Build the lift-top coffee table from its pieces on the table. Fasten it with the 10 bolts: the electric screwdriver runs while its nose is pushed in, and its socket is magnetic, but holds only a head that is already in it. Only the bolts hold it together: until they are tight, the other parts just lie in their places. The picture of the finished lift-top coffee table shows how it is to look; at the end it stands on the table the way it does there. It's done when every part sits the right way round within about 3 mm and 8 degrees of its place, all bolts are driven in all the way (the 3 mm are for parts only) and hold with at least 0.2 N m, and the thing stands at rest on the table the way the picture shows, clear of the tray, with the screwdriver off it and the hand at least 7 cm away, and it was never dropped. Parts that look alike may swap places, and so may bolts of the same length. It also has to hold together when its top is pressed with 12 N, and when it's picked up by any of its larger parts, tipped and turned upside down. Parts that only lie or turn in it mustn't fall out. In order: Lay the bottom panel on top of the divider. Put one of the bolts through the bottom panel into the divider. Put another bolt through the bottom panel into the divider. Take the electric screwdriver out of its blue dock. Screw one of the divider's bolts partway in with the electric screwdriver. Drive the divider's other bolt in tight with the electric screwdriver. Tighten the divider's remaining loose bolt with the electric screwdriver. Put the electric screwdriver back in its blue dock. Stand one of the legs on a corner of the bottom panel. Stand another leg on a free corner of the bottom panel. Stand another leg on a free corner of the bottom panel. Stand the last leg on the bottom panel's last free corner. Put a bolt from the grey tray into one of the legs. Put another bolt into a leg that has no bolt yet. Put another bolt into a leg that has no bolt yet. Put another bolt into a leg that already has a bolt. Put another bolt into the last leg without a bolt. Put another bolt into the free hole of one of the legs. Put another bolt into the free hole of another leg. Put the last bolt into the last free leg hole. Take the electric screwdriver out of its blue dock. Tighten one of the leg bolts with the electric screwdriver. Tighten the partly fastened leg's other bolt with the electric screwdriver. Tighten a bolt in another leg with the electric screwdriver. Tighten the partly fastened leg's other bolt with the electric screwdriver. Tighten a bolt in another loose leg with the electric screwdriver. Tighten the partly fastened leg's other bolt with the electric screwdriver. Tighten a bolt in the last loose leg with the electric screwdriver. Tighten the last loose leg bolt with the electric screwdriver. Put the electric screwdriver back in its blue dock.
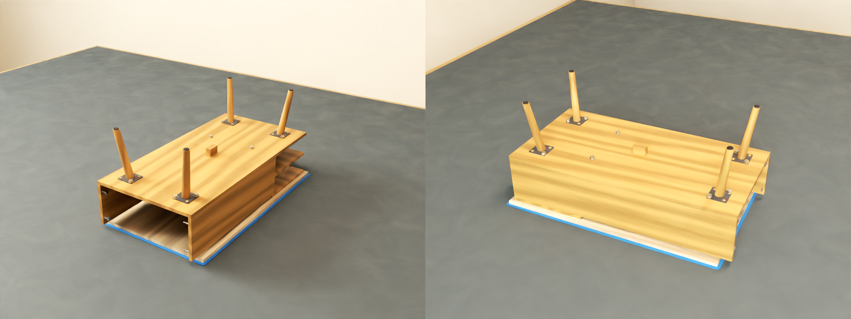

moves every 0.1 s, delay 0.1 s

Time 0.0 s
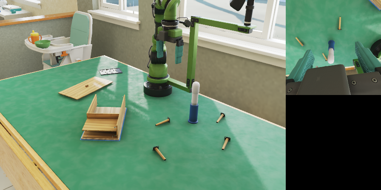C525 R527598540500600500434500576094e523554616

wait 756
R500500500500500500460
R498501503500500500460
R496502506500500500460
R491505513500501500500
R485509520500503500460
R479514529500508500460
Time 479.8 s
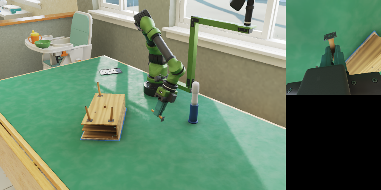C525 R512661544454589492443464427009e504565601

R463482534511490530500
R464483534513491530500
R465484533513493530500
R466484531514494530500
R466484530515494530500
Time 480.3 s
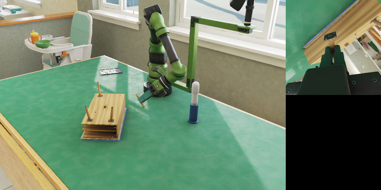C525 R493653562416554498477460411009e514561603

R465486529516496529500e509509485
R465487529516497529500
R467488532516499528500
R471490535515500525500
R477493534510500518500
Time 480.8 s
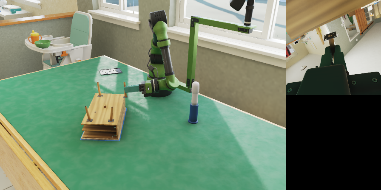C525 R475646579400505502497482402009e520568594

R482497529506500510500
R488503520503501504500
R494509511501501502500
R498513505
R500513502
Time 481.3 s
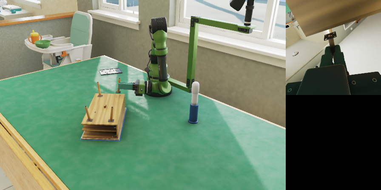C525 R469648588400494503498488401009e519574588

R500510500
R500505499
R500502499
hold
hold
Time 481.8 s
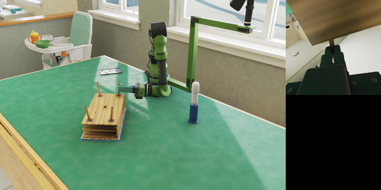C525 R469651588400495503498488401009e519577585

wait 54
R500502499
R500503499e496503498
R500502499
R500501499
R501501500
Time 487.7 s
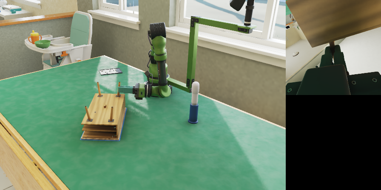C525 R469652588400495503498488401009e518577585

hold
hold
R499501500
hold
R500501500
hold
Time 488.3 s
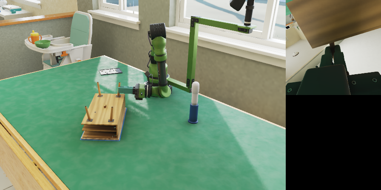C525 R470652588400495503498487401009e518578584

hold
R500501500
hold
hold
hold
hold
hold
hold
hold
hold
hold
hold
hold
hold
hold
hold
hold
hold
hold
hold
hold
hold
hold
hold
hold
hold
hold
hold
hold
hold
hold
hold
hold
hold
hold
hold
hold
hold
hold
hold
hold
hold
hold
R500501499500500499500
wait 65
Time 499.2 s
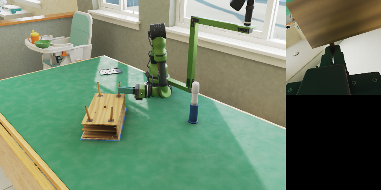C525 R470652588400494503498487401009e518578584

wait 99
R500501500500500499517
hold
hold
hold
hold
R503500500
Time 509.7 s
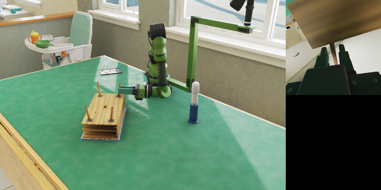C525 R470652588400495503498487401026e518578584

R507499500
R513496500
R519493499
R524486496499500500500
R526476491497500499485
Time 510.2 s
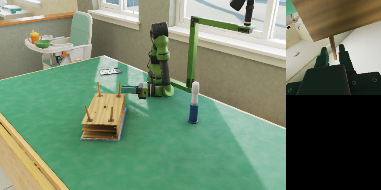C525 R476650587400495503498487401026e523575587

R524468488492500498500
R521465487487500496500
R516469487486501495500
R509475488487501496500
R499481490486501496500
